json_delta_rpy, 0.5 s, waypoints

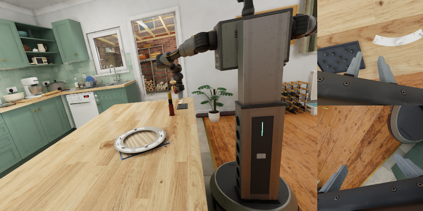R 421 -309 144, 0 0 -100, -76 65 0, 110. L 474 457 63, 0 0 -100, 90 -43 0, 36. Base. Camera -1013 365 440, 94 21 -28, 17 -97 -15

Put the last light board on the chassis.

{"right": {"position": {"x": 0.0, "y": 0.2, "z": -0.2}}, "left": {"position": {"x": 66.7, "y": 10.1, "z": -3.0}, "rotation": {"roll": 0.4, "pitch": -0.1, "yaw": 43.7}, "grip": 0.32}}
